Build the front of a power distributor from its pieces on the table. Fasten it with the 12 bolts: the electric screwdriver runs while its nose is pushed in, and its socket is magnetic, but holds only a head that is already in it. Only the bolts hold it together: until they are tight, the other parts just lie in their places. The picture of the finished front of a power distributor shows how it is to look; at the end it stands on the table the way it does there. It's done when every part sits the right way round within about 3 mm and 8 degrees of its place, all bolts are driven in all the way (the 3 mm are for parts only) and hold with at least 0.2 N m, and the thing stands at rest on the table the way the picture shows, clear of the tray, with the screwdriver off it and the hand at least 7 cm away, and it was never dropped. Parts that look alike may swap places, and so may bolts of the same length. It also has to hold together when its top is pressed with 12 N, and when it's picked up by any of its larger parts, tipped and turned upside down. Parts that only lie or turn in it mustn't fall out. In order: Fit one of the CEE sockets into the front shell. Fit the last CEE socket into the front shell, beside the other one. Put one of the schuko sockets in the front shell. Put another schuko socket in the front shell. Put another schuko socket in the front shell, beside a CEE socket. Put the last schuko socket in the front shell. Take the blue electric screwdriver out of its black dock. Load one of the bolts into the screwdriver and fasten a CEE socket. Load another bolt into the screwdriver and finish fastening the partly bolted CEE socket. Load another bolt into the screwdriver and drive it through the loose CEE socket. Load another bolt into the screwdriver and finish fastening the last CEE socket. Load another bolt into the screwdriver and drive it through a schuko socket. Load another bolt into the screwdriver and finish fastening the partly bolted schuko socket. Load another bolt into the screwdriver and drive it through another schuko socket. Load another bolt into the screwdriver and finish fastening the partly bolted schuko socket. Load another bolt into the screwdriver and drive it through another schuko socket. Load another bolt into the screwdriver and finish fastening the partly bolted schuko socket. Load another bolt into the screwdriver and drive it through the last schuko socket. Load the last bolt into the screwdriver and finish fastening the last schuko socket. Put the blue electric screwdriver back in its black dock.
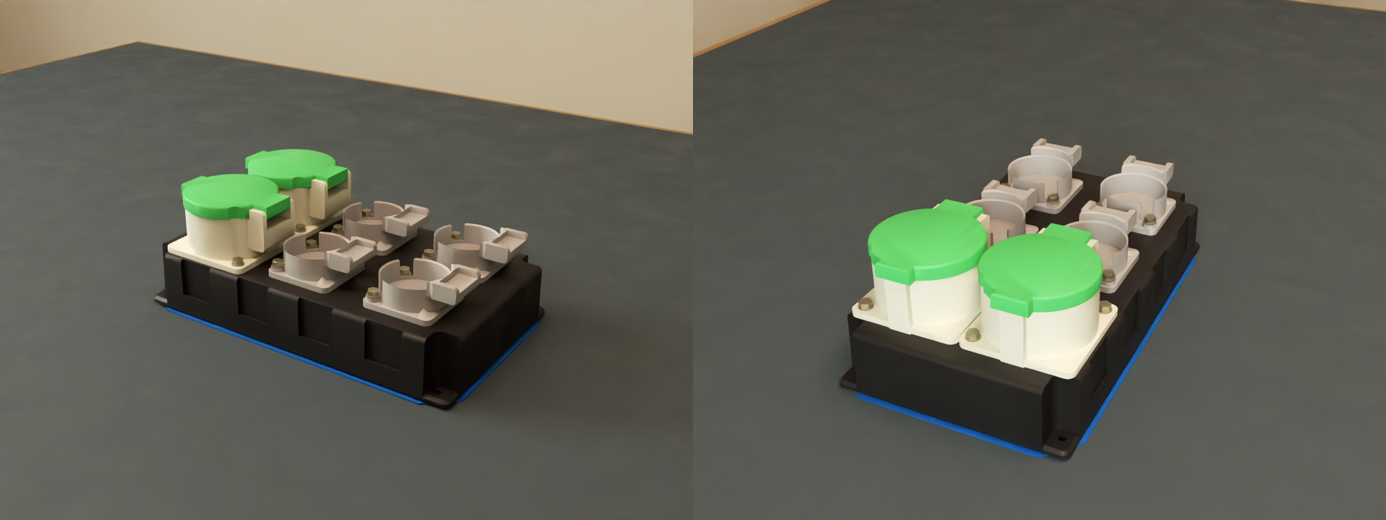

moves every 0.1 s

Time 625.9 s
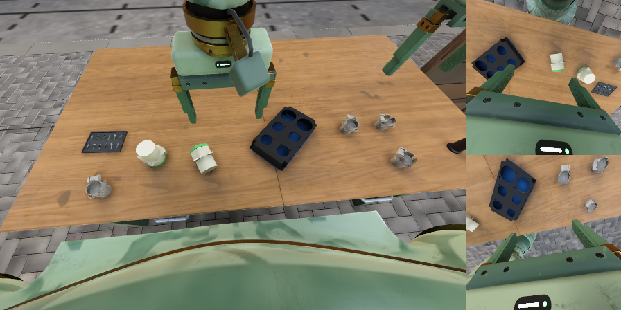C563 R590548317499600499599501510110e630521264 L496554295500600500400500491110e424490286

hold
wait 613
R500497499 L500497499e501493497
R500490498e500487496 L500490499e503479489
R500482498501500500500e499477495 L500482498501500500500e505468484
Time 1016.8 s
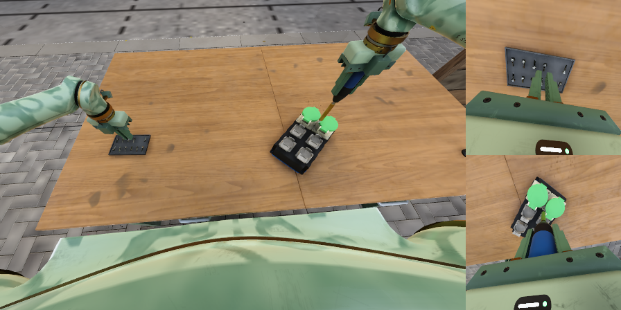C563 R580579338500600501600500510036e622534280 L394628330500600501600500496009e376550265

hold
hold
hold
hold
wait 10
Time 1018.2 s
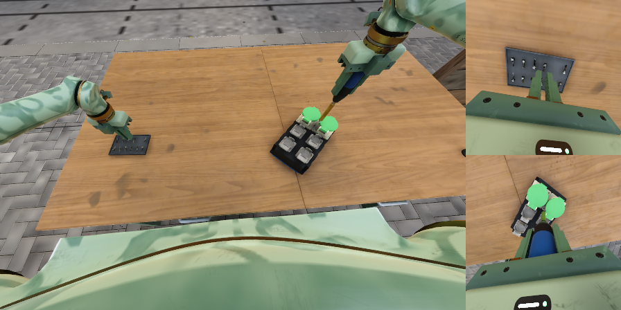C563 R580579338500600501600500510036e622534280 L394628330500600501600500496009e376550265

hold
hold
hold
hold
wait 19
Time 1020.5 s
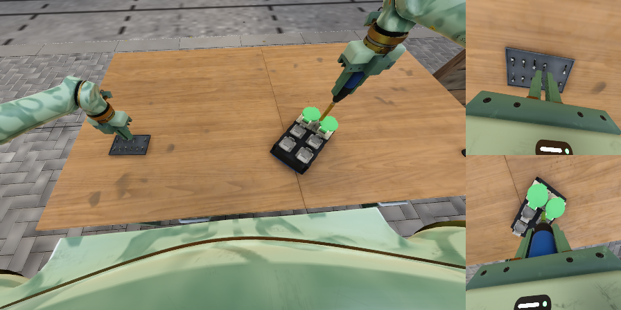C563 R580579338500600501600500510036e622534280 L394628330500600501600500496009e376550265

R500500500
R500502500
R500505500
R500507499
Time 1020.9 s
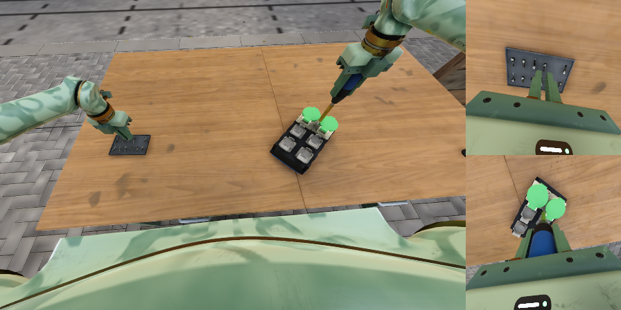C563 R580581338500600501600500510036e622534280 L394628330500600501600500496009e376550265

R500507499
R500507499
R500508499
R500509499
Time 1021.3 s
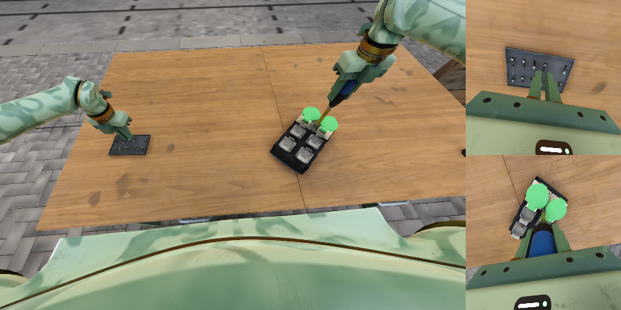C563 R580585338500600501600500510036e622536280 L394628330500600501600500496009e376550265

R501510498
R501510499
R501508499
R500505500
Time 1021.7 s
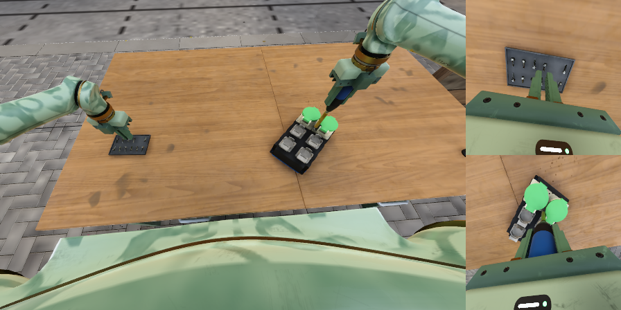C563 R580590338500600501600500510036e622538279 L394628330500600501600500496009e376550265

R500503500
R500504499
R501504499
R501504499
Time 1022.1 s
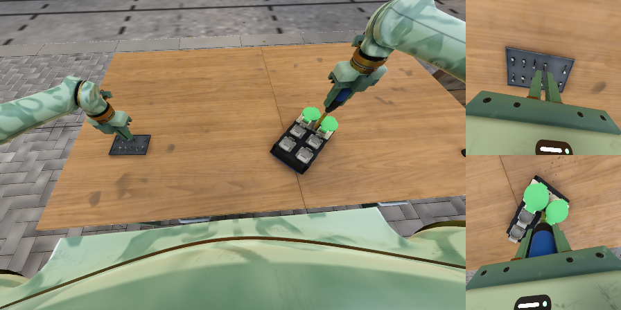C563 R580591338500600501600500510036e622539279 L394628330500600501600500496009e376550265

R501504499 L500500500
hold
hold
hold
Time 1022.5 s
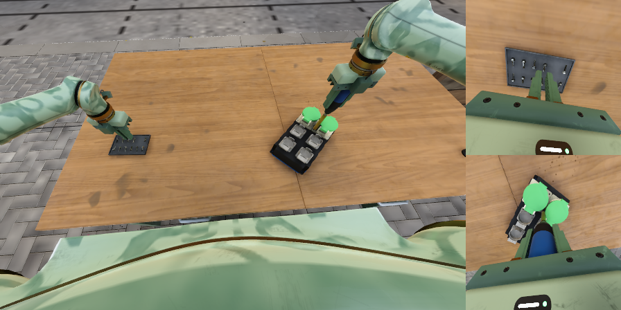C563 R580593338500600501600500510036e622539279 L394628330500600501600500496009e376550265

hold
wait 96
R500500500
R501503500
R500505500
